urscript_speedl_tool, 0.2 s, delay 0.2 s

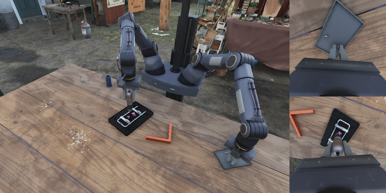R -69 533 655, 0 100 0, -99 0 17, 34. L 427 687 389, 0 100 1, 61 0 -79, 11. Base. Camera 1474, 1 63 78, 100 -2 0

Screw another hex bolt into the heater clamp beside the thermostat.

speedl(in_tool([0.005, 0.000, -0.089, 0.00, 0.00, 0.00]), a=5) # right
rq_move(255) # right
speedl(in_tool([0.004, 0.000, 0.017, 0.00, 0.00, 0.00]), a=5) # left
rq_move(230) # left
set_base([0.000, 0.000, 0.00])
